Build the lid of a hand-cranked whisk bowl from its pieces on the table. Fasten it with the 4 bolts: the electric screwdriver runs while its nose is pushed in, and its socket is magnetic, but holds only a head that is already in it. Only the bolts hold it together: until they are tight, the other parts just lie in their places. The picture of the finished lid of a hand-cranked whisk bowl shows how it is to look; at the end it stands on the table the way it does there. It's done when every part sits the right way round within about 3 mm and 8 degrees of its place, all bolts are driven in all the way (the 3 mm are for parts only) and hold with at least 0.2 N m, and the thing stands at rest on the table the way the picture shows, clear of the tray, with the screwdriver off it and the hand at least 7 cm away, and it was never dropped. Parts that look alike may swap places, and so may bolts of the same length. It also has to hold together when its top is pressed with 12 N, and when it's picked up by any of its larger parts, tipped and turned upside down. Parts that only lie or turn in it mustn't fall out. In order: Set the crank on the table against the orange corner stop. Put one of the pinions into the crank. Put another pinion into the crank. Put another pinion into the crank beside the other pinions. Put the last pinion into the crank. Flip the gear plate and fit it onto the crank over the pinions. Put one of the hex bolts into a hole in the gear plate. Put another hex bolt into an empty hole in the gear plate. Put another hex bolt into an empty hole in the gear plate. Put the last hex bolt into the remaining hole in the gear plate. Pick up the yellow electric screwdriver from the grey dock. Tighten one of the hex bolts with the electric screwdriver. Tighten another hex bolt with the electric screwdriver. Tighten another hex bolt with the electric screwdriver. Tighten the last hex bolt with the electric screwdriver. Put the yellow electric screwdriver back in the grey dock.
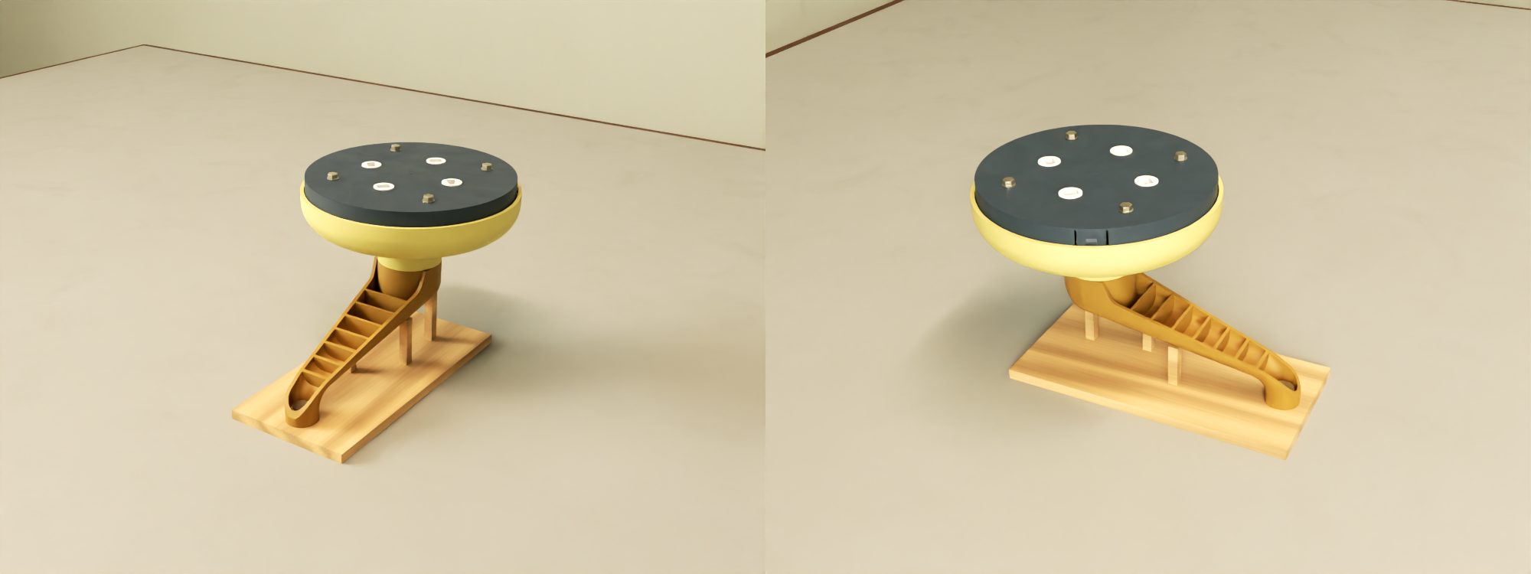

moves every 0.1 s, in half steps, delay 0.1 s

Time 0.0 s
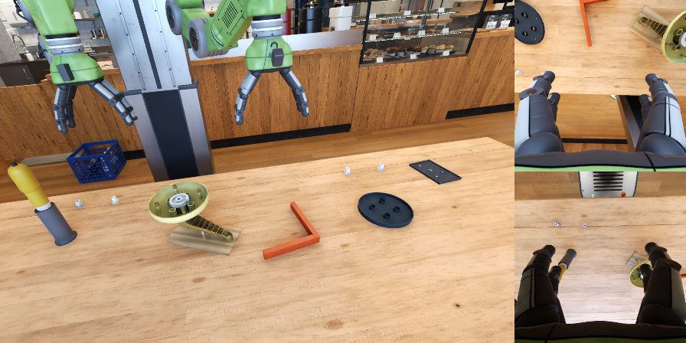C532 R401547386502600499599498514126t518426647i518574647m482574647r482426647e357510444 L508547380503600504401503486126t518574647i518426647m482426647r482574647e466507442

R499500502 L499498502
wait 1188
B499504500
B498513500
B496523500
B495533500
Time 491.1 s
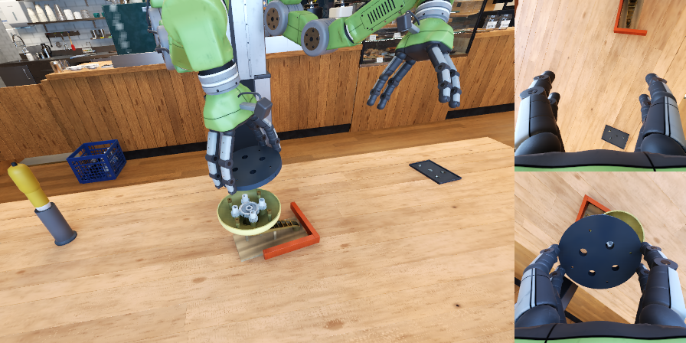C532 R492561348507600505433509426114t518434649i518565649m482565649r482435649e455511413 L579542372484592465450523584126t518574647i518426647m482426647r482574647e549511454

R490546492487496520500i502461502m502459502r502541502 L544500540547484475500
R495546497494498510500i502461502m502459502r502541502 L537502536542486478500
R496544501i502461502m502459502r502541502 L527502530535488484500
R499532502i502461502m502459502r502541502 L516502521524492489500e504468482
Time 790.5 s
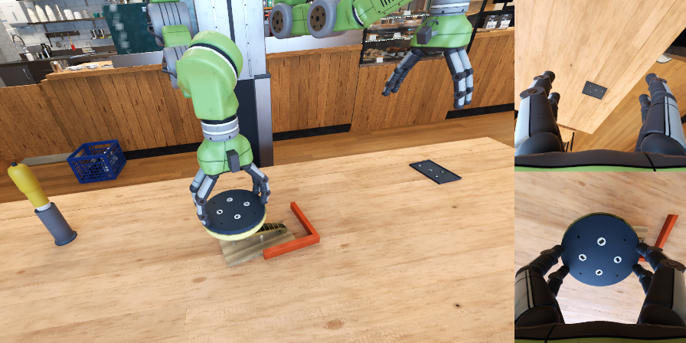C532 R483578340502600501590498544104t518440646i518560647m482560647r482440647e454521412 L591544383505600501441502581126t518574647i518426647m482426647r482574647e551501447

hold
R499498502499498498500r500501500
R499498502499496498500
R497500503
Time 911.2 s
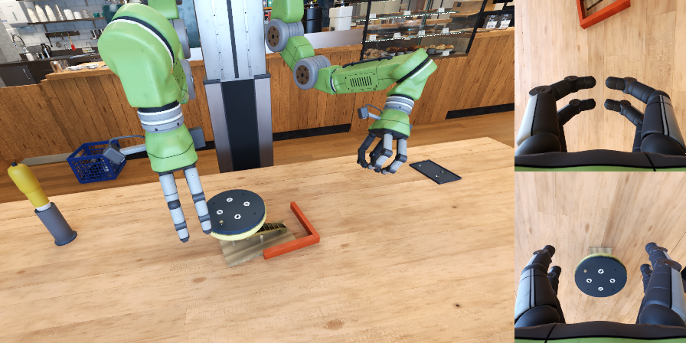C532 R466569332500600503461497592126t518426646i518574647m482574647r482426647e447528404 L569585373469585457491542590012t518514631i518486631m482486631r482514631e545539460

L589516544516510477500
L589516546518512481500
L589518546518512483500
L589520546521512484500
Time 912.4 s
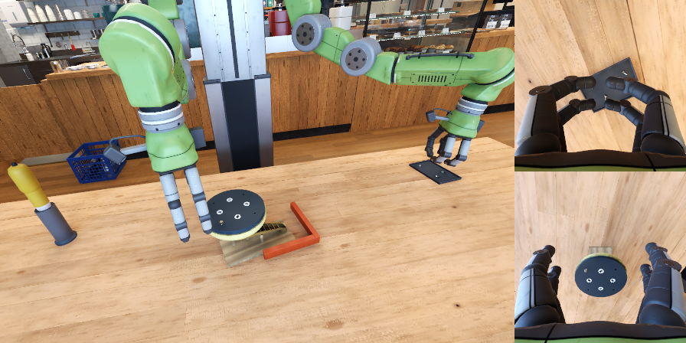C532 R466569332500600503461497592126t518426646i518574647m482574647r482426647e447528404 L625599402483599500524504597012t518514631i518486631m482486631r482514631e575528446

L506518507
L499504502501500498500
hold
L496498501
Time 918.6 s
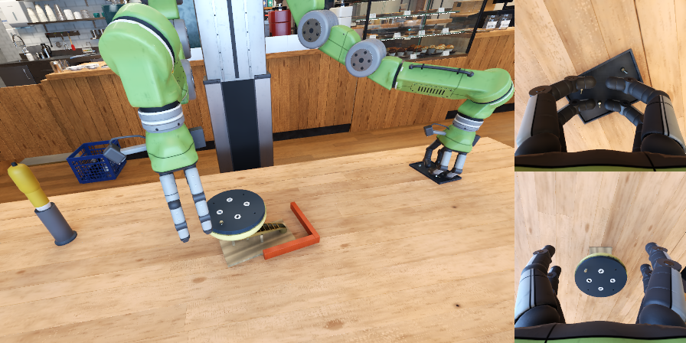C532 R466569332500600503461497592126t518426646i518574647m482574647r482426647e447528404 L626609403484599502524502597012t518514631i518486631m482486631r482514631e579528444

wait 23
Li500501500m500501500r500499500
Lt500498499i500504498m500503498r500496498
hold
Lt500498499m500503499
hold
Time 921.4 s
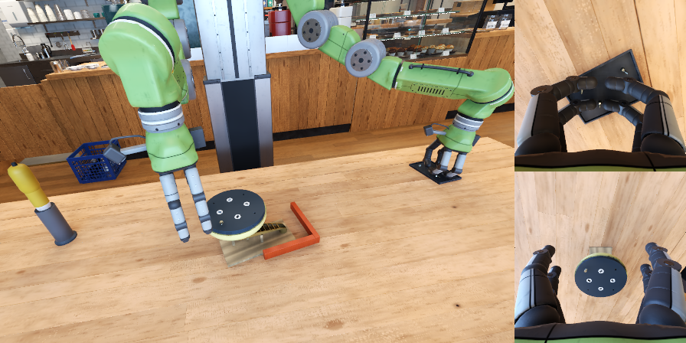C532 R466569332500600503461497592126t518426646i518574647m482574647r482426647e447528404 L626609403484599502524502597007t518512630i518490629m482488629r482511629e579528444

Lt500499500i500501500r500499500
Lt500499500m500501500
Lt500499500i500501500m500501500r500499500
Lt500498500i500501500m500501500r500499500
Li500501500m500501500r500499500
Li500501500m500501500r500499500
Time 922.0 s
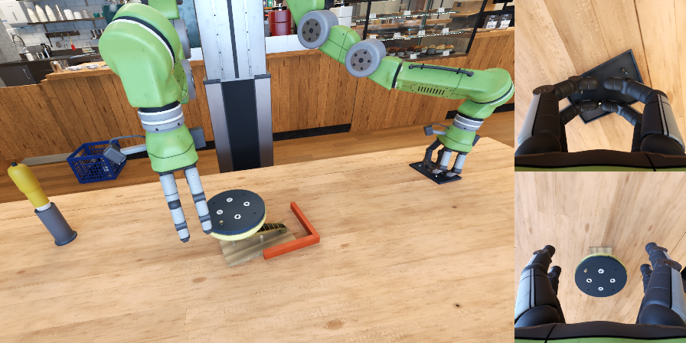C532 R466569332500600503461497592126t518426646i518574647m482574647r482426647e447528404 L626609403484599502524502597003t518510630i518491629m482490629r482509629e579528444

Lt500499500i500501500m500502500r500498500
Li500501500
Lt500499500i500501500
Li500502500m500502499
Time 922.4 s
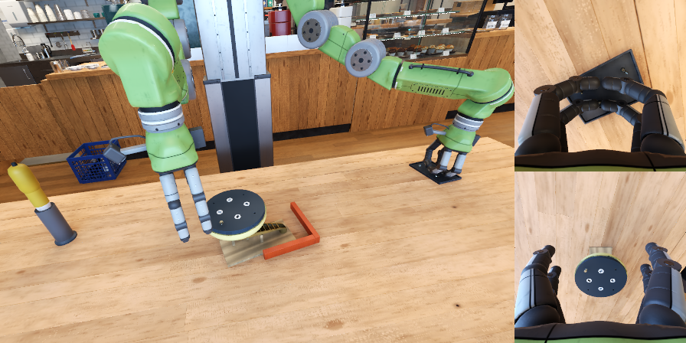C532 R466569332500600503461497592126t518426646i518574647m482574647r482426647e447528404 L626609403484599502524502597001t518509630i518492629m482491630r482509630e579528444

Lt500499500
Li500501500
hold
hold
L498500501
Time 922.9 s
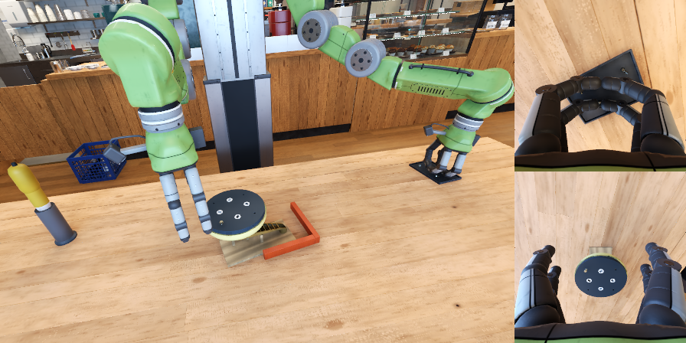C532 R466569332500600503461497592126t518426646i518574647m482574647r482426647e447528404 L626609403484599502524502597000t518508630i518493629m482491630r482509630e579528444

hold
L497500503r500498499
hold
hold
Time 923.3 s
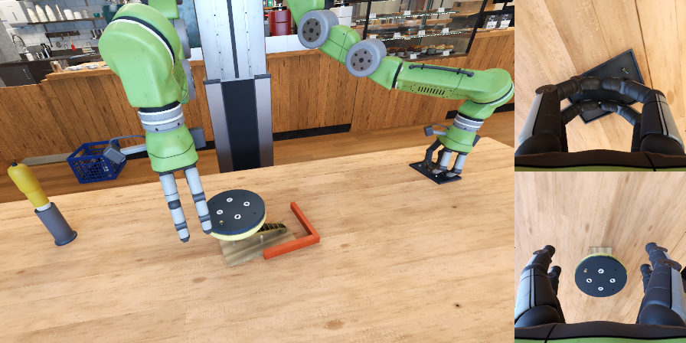C532 R466569332500600503461497592126t518426646i518574647m482574647r482426647e447528404 L626610403484599502524502597000t518508630i518493629m482491630r482509630e579528444

hold
hold
hold
hold
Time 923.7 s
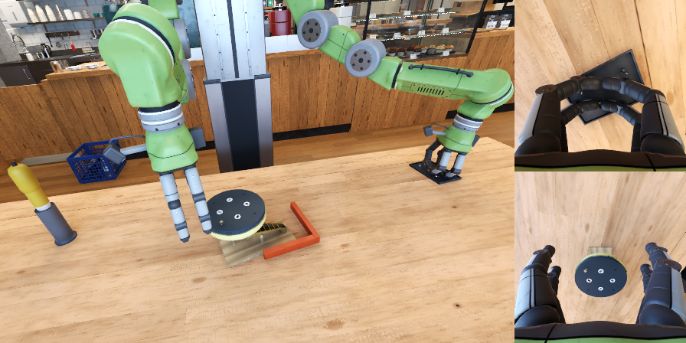C532 R466569332500600503461497592126t518426646i518574647m482574647r482426647e447528404 L626610403484599502524502597000t518508630i518493629m482491630r482509629e579528444

hold
hold
hold
hold
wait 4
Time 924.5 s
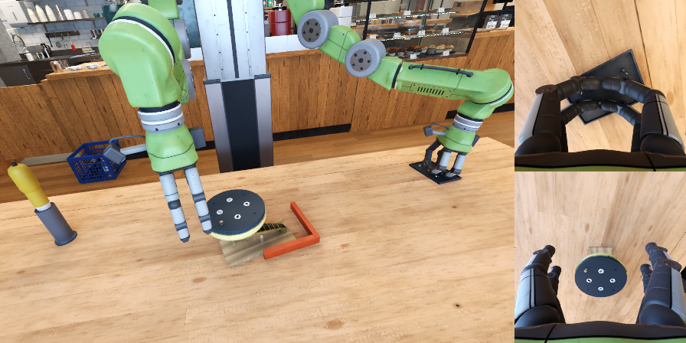C532 R466569332500600503461497592126t518426646i518574647m482574647r482426647e447528404 L626610403484599502524502597000t518508630i518493629m482491630r482509629e579528444

hold
L498496501
L498494501
L499490502
L499486502
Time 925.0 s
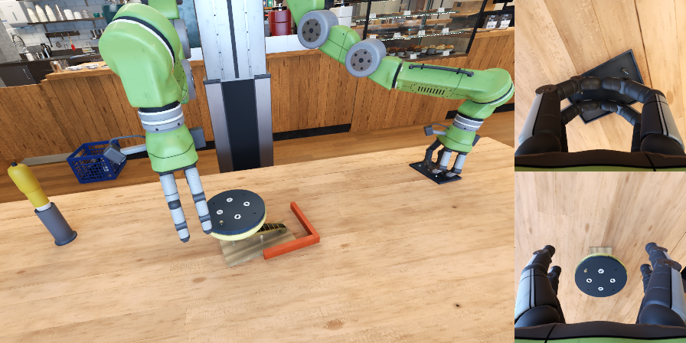C532 R466569332500600503461497592126t518426646i518574647m482574647r482426647e447528404 L626609403484599502524502597000t518508630i518493629m482491630r482509630e578528444

L498482501
L496480501
L497482503
hold
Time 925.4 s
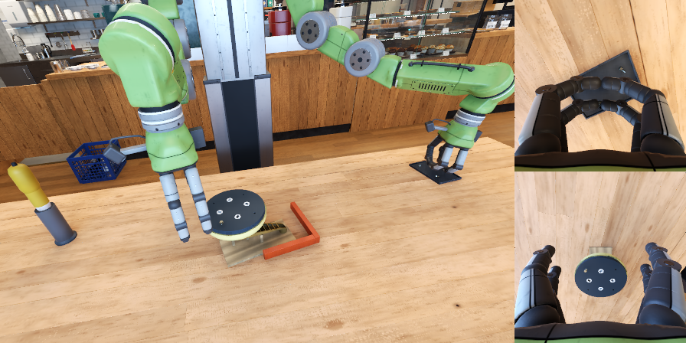C532 R466569332500600503461497592126t518426646i518574647m482574647r482426647e447528404 L626606403484599502524502597000t518508630i518493629m482491630r482509630e578528445

hold
hold
L498496501
hold
hold
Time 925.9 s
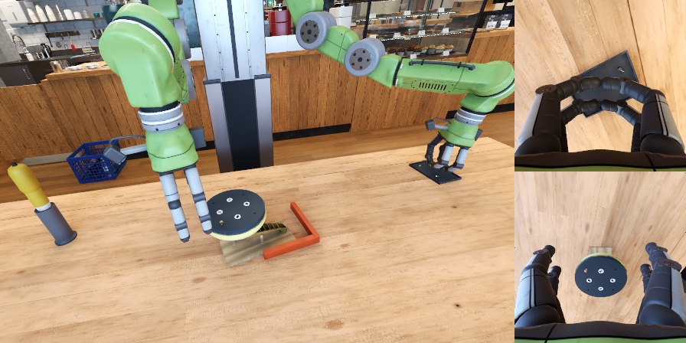C532 R466569332500600503461497592126t518426646i518574647m482574647r482426647e447528404 L626605403484599502524502597000t518508630i518493629m482491630r482509630e578528445

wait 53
L498502501
L498508501
L499514502
L497520503
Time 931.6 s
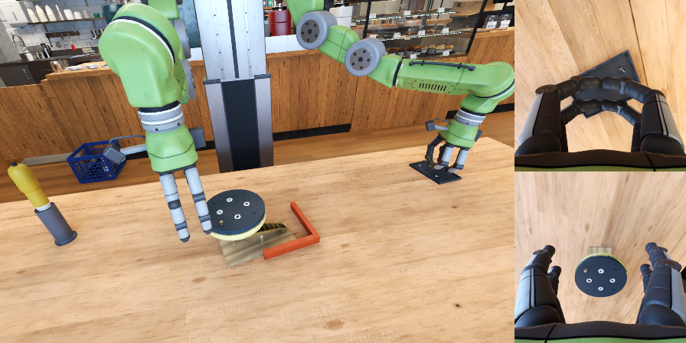C532 R466569332500600503461497592126t518426646i518574647m482574647r482426647e447528404 L626607403484599502524502597000t518508630i518493629m482491630r482509630e578528444

L499514502
hold
hold
hold
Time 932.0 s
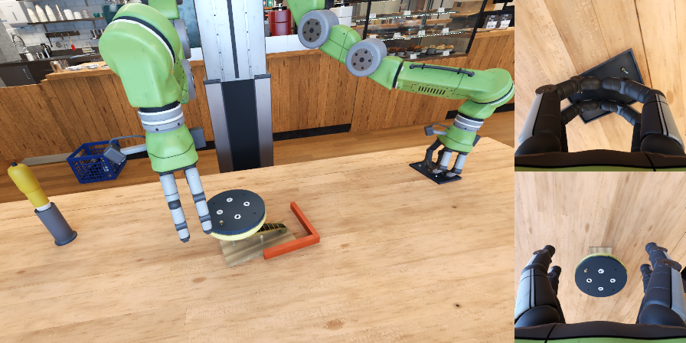C532 R466569332500600503461497592126t518426646i518574647m482574647r482426647e447528404 L626609403484599502524502597000t518508630i518493629m482491630r482509630e579528444

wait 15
Lt500501500i500498501m500501500r500499500
Lt500504500i500495501m500498500r500503500
Lt500505501i500493502m500496501r500505501
Li500494501m500495501
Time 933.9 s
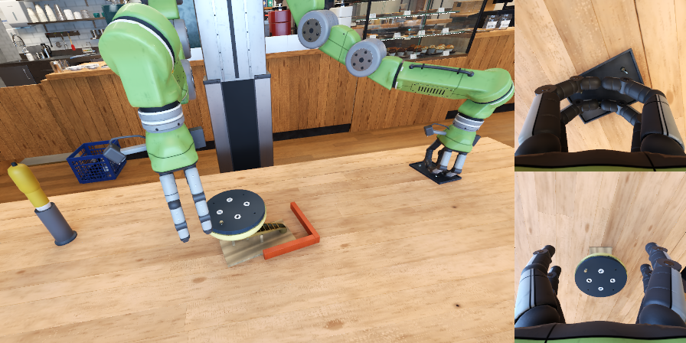C532 R466569332500600503461497592126t518426646i518574647m482574647r482426647e447528404 L626609403484599502524502597002t518510630i518492630m482491630r482509630e579528444

Lt500502501
Lt500501500
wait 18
Lt500501500i500499500r500501500
L496496501m500499500
L496492501r500501500
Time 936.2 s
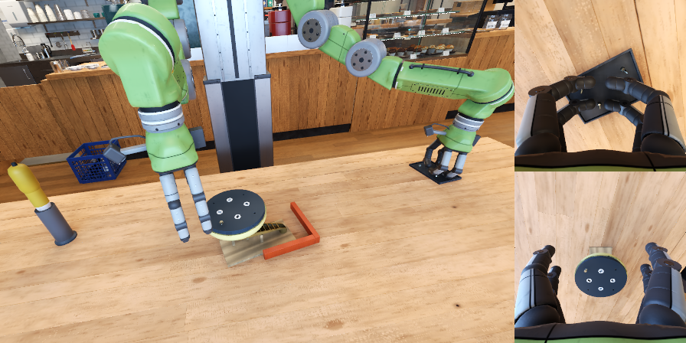C532 R466569332500600503461497592126t518426646i518574647m482574647r482426647e447528404 L626609403484599502524502597013t518514630i518485631m482486631r482514631e579528444

L497488503t500502500i500499500m500498500r500502500
L499488502m500499500
L498492501
hold
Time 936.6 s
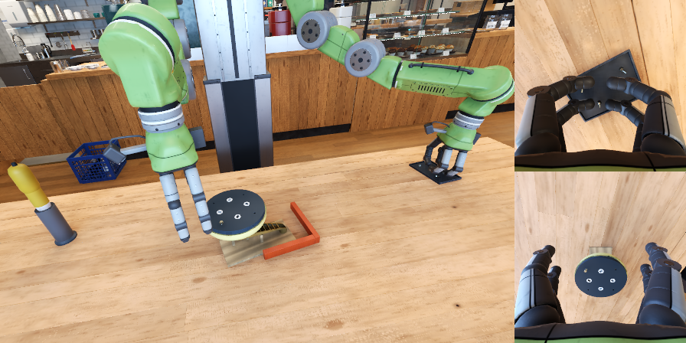C532 R466569332500600503461497592126t518426646i518574647m482574647r482426647e447528404 L626608403484599502524502597016t518516630i518485631m482484631r482516631e578528445

hold
hold
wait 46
L499498502499498498500t500499500i500501500m500501500r500499500
L500502500499490498500t500497499i500504498m500504498r500496498
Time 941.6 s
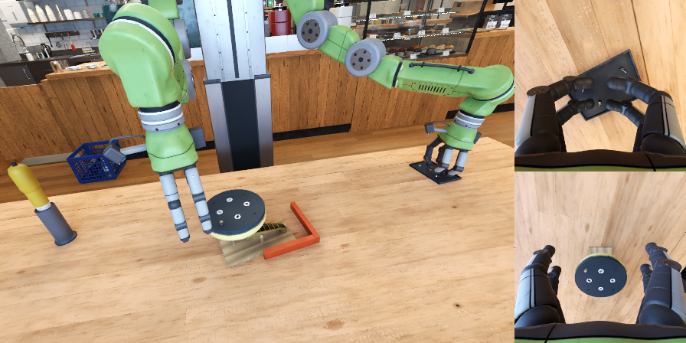C532 R466569332500600503461497592126t518426646i518574647m482574647r482426647e447528404 L626608403484599502523502597016t518516630i518484631m482484631r482516631e578528445

L499504498500486500500t500494497i500508496m500508496r500492496
L499506498498490501500t500492496i500511494m500511494r500489494
L498506501498494501500t500501502i500498502m500498502r500502502
Lt500504503
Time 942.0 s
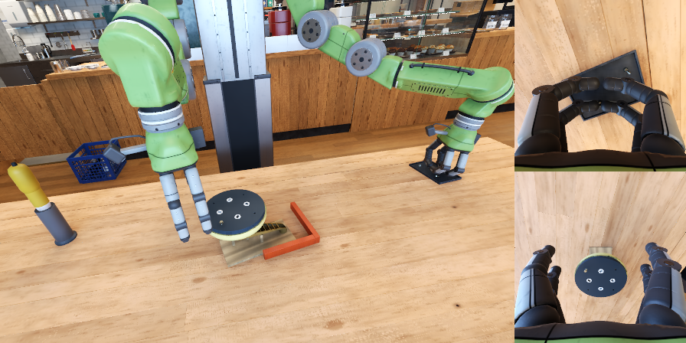C532 R466569332500600503461497592126t518426646i518574647m482574647r482426647e447528404 L627609402484599500516502599001t518509628i518493627m482492627r482508627e579528445

Li500493504
Lm500497501
hold
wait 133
L496496501500498500500
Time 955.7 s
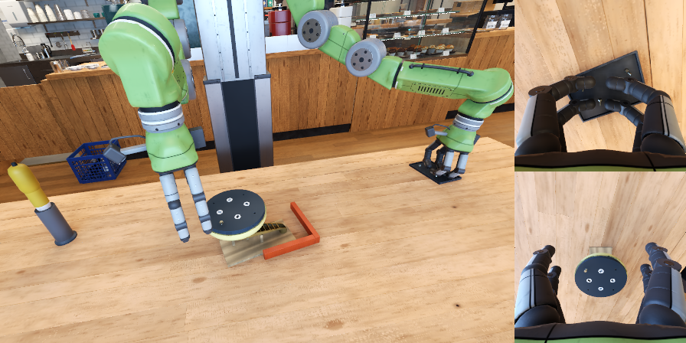C532 R466569332500600503461497592126t518426646i518574647m482574647r482426647e447528404 L627609402484599500515502599013t518514631i518486631m482486631r482514631e579528445

L492494502500494500500
L490494503499492498500
L492498502
L494502502
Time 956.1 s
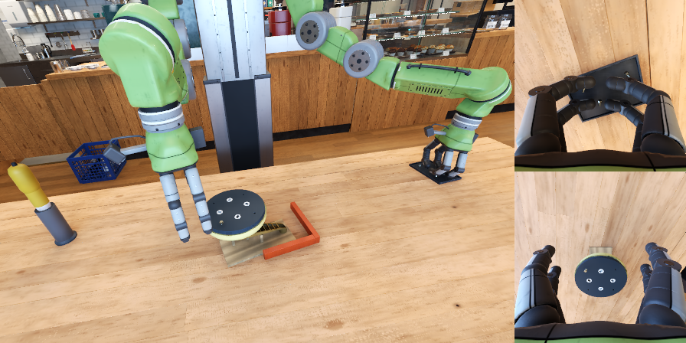C532 R466569332500600503461497592126t518426646i518574647m482574647r482426647e447528404 L626609402485599499511503599013t518514631i518486631m482486631r482514631e577529446

hold
hold
hold
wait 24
L499498502500502500500
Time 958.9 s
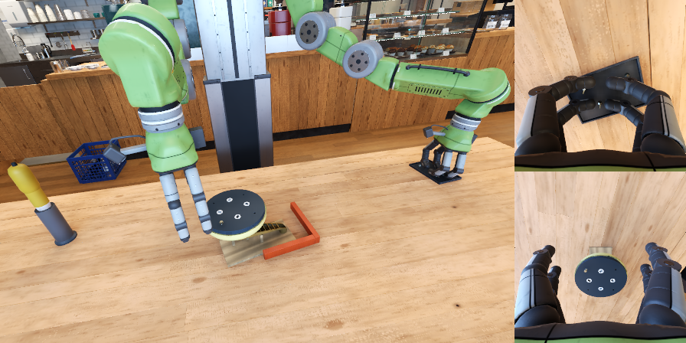C532 R466569332500600503461497592126t518426646i518574647m482574647r482426647e447528404 L625609402485599499511502599013t518514631i518486631m482486631r482514631e577529446

hold
hold
L498496501
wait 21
Lt500497500i500502500m500502500r500498500
Lt500497499i500503499m500503499r500497499
Li500504498r500496498
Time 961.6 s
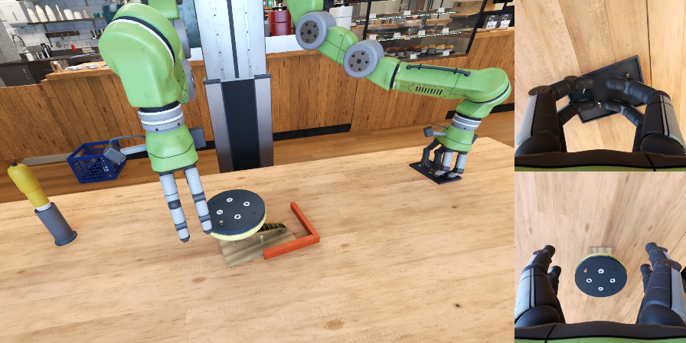C532 R466569332500600503461497592126t518426646i518574647m482574647r482426647e447528404 L626609402485599500512502599010t518513631i518487631m482487630r482514631e577529445

Lt500498499m500503499
Li500502499m500502499
Lr500499500
Lt500499500i500501500r500499500
Lt500499500i500501500m500501500r500499500
Lt500499500i500501500r500499500
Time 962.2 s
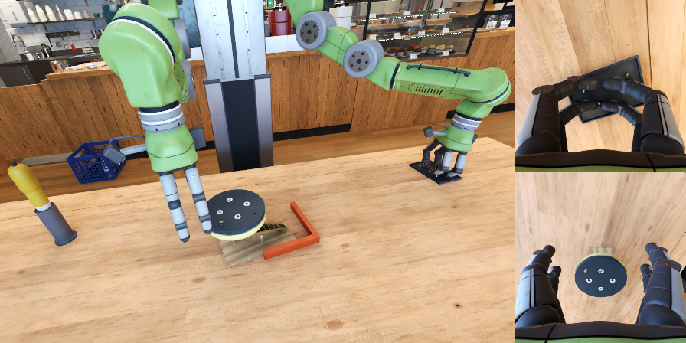C532 R466569332500600503461497592126t518426646i518574647m482574647r482426647e447528404 L626609402485599500512502599004t518510630i518490629m482490629r482510629e577529445

Lt500499500i500501500m500502500r500499500
Lt500499500i500501500r500499500
Lt500499500i500501500r500499500
Lt500499500i500501500r500498500
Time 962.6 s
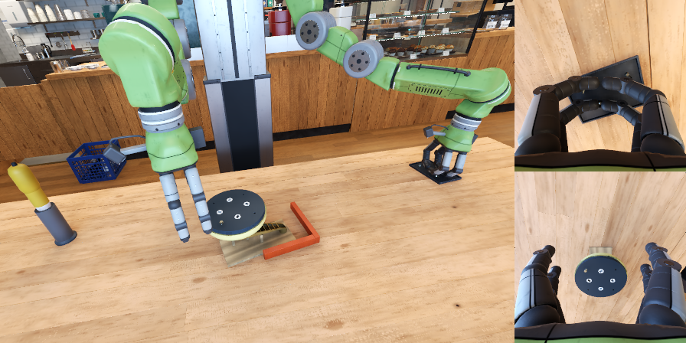C532 R466569332500600503461497592126t518426646i518574647m482574647r482426647e447528404 L626609402485599500512502599001t518509630i518492629m482491629r482509629e577529445

Li500501500
Lt500499499i500501500m500502499
Li500501500r500498499
Lt500499500
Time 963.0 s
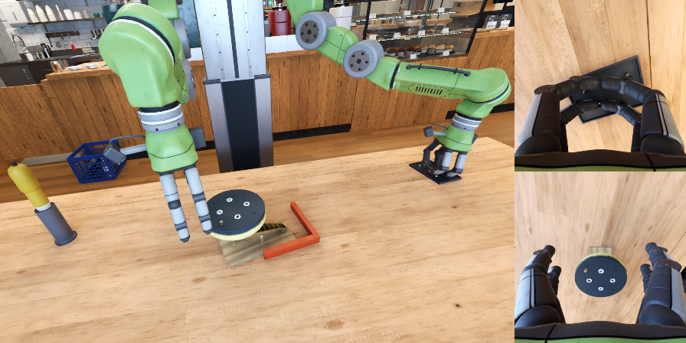C532 R466569332500600503461497592126t518426646i518574647m482574647r482426647e447528404 L626609402485599500512502599000t518508629i518492629m482491630r482509630e577529445

hold
hold
L499500502
hold
hold
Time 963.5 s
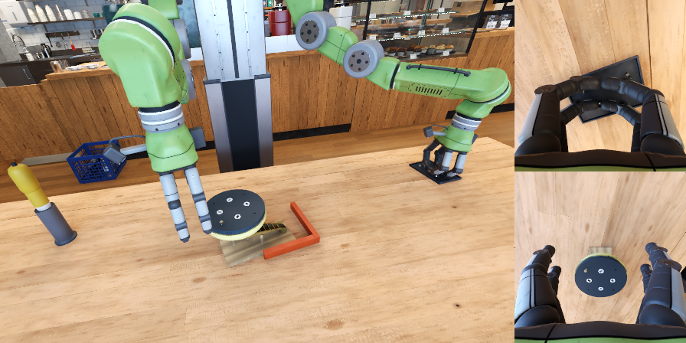C532 R466569332500600503461497592126t518426646i518574647m482574647r482426647e447528404 L626610402485599500512502599000t518507630i518493629m482491630r482509630e578529445

hold
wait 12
L498496501
L498494501
L498490501
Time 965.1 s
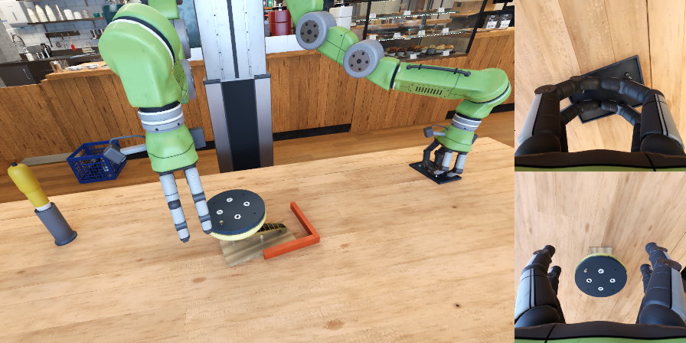C532 R466569332500600503461497592126t518426646i518574647m482574647r482426647e447528404 L626609402485599500512502599000t518507630i518493629m482491630r482509630e578529445

L497488503
L497484503
L499482502
L498482501e501502498
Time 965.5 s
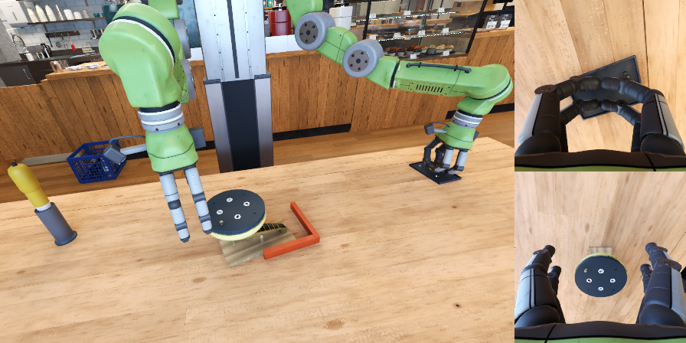C532 R466569332500600503461497592126t518426646i518574647m482574647r482426647e447528404 L626607402485599499512502599000t518507630i518493629m482491630r482509630e577529446

hold
hold
hold
hold
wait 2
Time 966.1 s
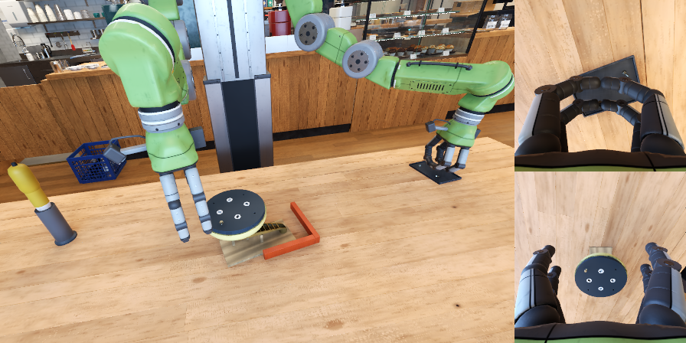C532 R466569332500600503461497592126t518426646i518574647m482574647r482426647e447528404 L626606402485599500512502599000t518507630i518493629m482491630r482509630e577529446

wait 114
L485494498498498501500
L457488487492496500500
L430482478485492500500
L412478472482490501500
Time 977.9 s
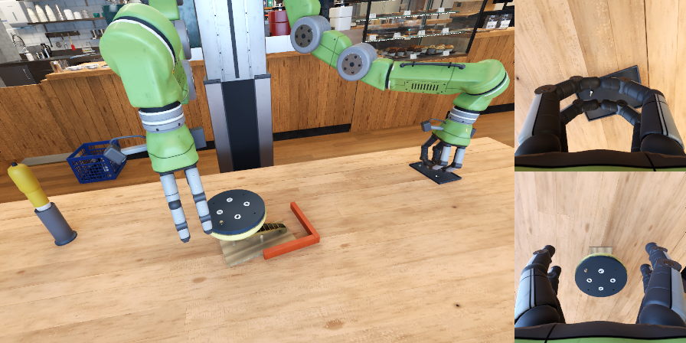C532 R466569332500600503461497592126t518426646i518574647m482574647r482426647e447528404 L620604400485599495510506599000t518507630i518493629m482491630r482509630e573531447

L402476469480490503500
L400476469481490505500
L402476467481490507500
L404476466482490509500
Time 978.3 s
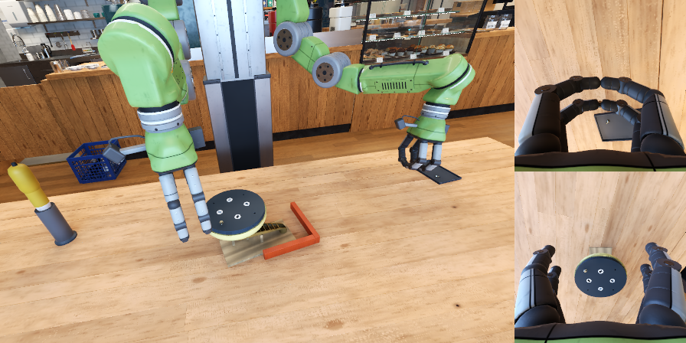C532 R466569332500600503461497592126t518426646i518574647m482574647r482426647e447528404 L597598391484596478501522598000t518507630i518493629m482491630r482509630e554538457

L402476469480490512500
L402476469481490514500
L402474469482492517500
L404476466482492519500
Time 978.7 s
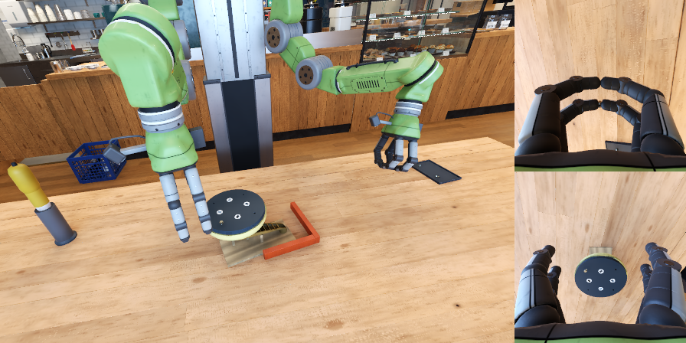C532 R466569332500600503461497592126t518426646i518574647m482574647r482426647e447528404 L576592383478591465492534594000t518507630i518493629m482491630r482509630e543540464

L403476464483492521500e469512523
L404476466485494523500
L404472468485494523500
L406466468486494525500
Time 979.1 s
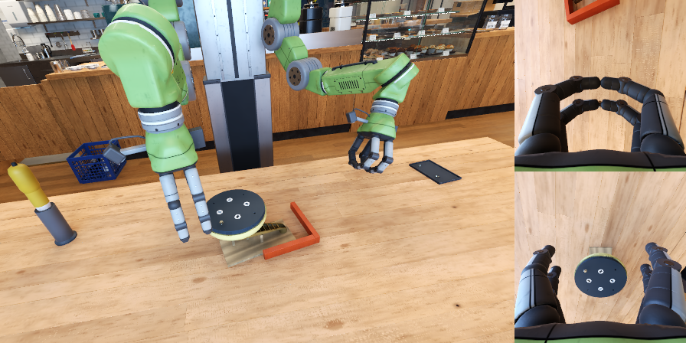C532 R466569332500600503461497592126t518426646i518574647m482574647r482426647e447528404 L556586375468583454481542589000t518507630i518493629m482491629r482509630e537541469

L409462471488496526500
L411456470491496527500
L415452469493498527500
L415454469493498529500
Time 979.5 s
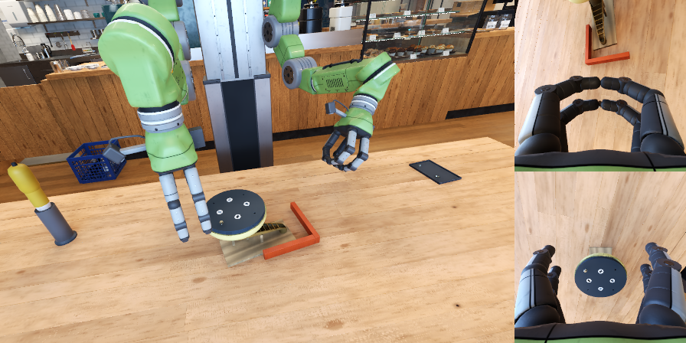C532 R466569332500600503461497592126t518426646i518574647m482574647r482426647e447528404 L536576368455573448471543585000t518507630i518493629m482491629r482509630e534540470

L413456470494500531500
L411462468496500530500
L408470465498500532500
L406480466501502535500
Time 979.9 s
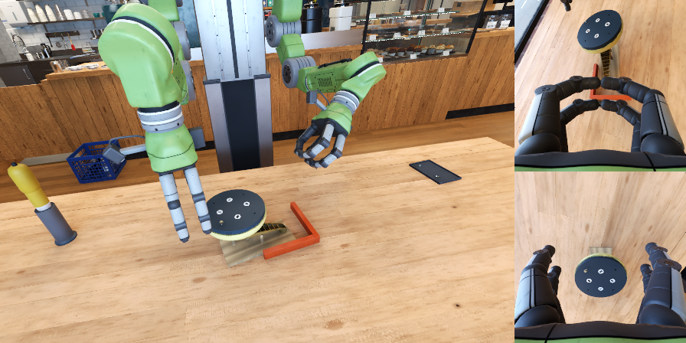C532 R466569332500600503461497592126t518426646i518574647m482574647r482426647e447528404 L517568360441560446461538584000t518507630i518493629m482491629r482509630e534540469

L406488466502504537500
L405492464502504537500
L406496466506506536500
L408498465508506535500
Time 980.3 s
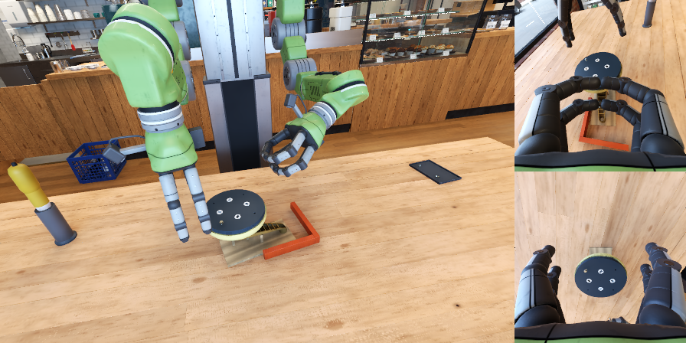C532 R466569332500600503461497592126t518426646i518574647m482574647r482426647e447528404 L496565352426544450456524587000t518507630i518493629m482491629r482509630e533541462

L410498467508506535500
L412500466509508535500
L419504468510508530500
L429510474508506523500
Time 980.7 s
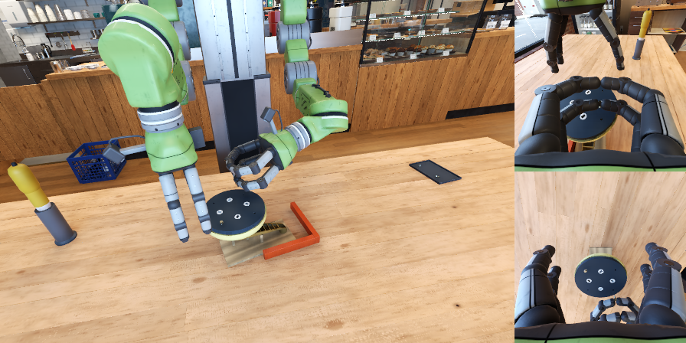C532 R466569332500600503461497592126t518426646i518574647m482574647r482426647e447528404 L476565345414528457458507590000t518507630i518493629m482491629r482509630e531541450

L445516482504502515500
L466516489
L484512494
L494506500
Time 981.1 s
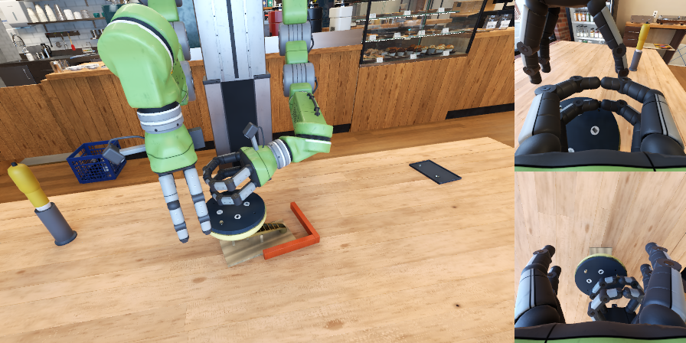C532 R466569332500600503461497592126t518426646i518574647m482574647r482426647e447529404 L468568342412523459458502591000t518507630i518493629m482491629r482509630e529541445

L499502502500500500500
L501498502
hold
hold
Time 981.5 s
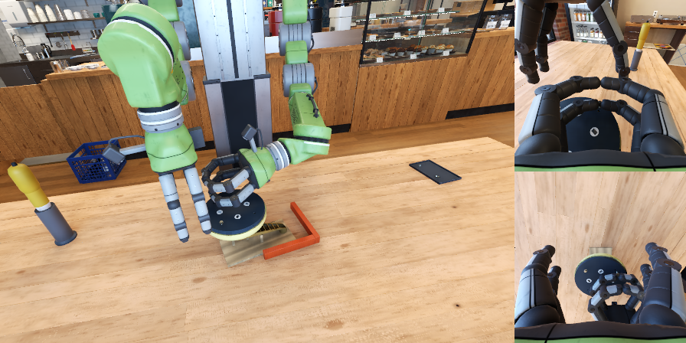C532 R466569332500600503461497592126t518426646i518574647m482574647r482426647e447528404 L468568342412523459458502591000t518507630i518493629m482491629r482509630e529541445

hold
hold
hold
L501500502
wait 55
L501500502499500502500
